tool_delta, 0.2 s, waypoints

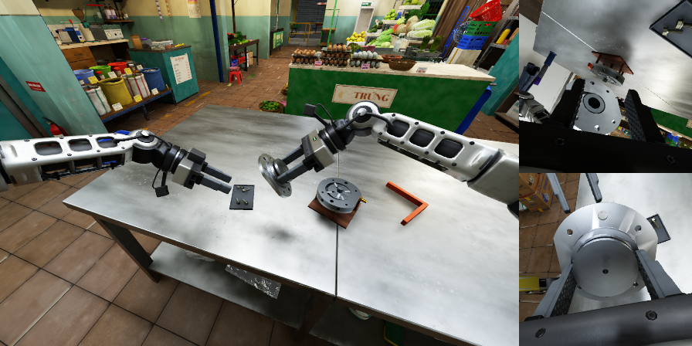R 62 304 374, -75 66 -1, 11 14 98, 69. L -88 337 358, 85 52 -3, -13 26 96, 49. Base. Head 0 40. Camera 489, 0 64 77, 100 0 0

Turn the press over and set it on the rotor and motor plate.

R488517487499482473490 L510517512496519527500 B500500500
